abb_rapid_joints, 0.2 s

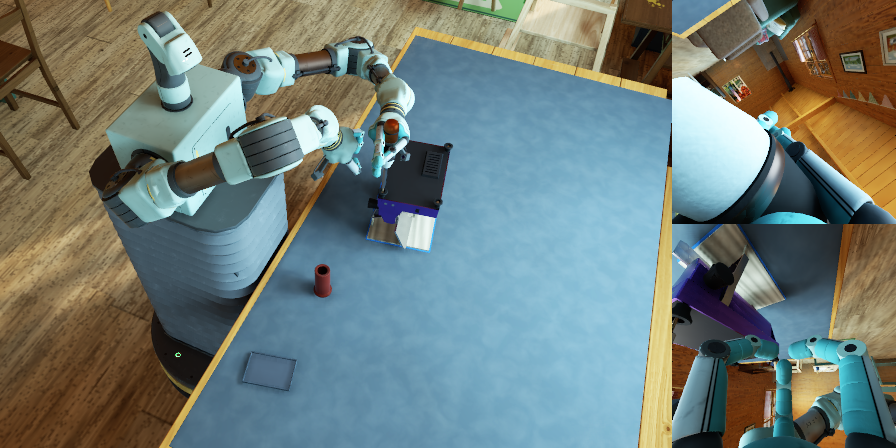R joints 126 -7 -115 113 -108 31 172, 358 217 994, 17 55 -82, -71 64 28, 14, tips 0 -15 133, 13 7 132, -13 8 133. L joints 64 59 -57 118 -46 31 27, 477 89 1133, 23 -97 0, 97 23 -1, 20, tips 0 -18 142, 11 -11 155, -17 -10 156. Torso joints 318. Base. Camera 720 -747 2034, -24 57 -79, 92 40 1
T_ROB_R: MoveAbsJ [126.2,-6.8,-114.7,113.3,-108.1,31.3,171.6], vmax, fine, tool0;
T_ROB_R: g_MoveTo 13.8;
T_ROB_R: Set_thumb [0.0,-15.0,132.5];
T_ROB_R: Set_index [12.6,7.2,132.4];
T_ROB_R: Set_middle [-13.1,7.6,132.8];
T_ROB_L: MoveAbsJ [64.4,59.2,-57.4,117.7,-46.2,31.0,26.5], vmax, fine, tool0;
T_ROB_L: g_MoveTo 20.0;
T_ROB_L: Set_thumb [0.0,-17.9,142.0];
T_ROB_L: Set_index [11.3,-11.4,154.7];
T_ROB_L: Set_middle [-17.4,-10.0,156.5];
Set_torso [318.2];
Set_base [0.0,0.0,0.0];

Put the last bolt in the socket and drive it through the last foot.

T_ROB_R: MoveAbsJ [126.1,-6.8,-114.7,113.1,-107.9,31.2,171.4], vmax, fine, tool0;
T_ROB_R: Set_thumb [0.0,-14.8,132.8];
T_ROB_R: Set_index [12.3,7.3,132.8];
T_ROB_R: Set_middle [-12.3,7.1,132.7];
T_ROB_L: MoveAbsJ [63.4,59.2,-57.1,117.9,-46.3,30.8,25.5], vmax, fine, tool0;
T_ROB_L: g_MoveTo 33.3;
T_ROB_L: Set_thumb [2.0,-47.9,114.0];
T_ROB_L: Set_index [10.4,1.5,153.3];
T_ROB_L: Set_middle [-14.2,7.4,150.5];
Set_base [0.0,0.1,0.0];
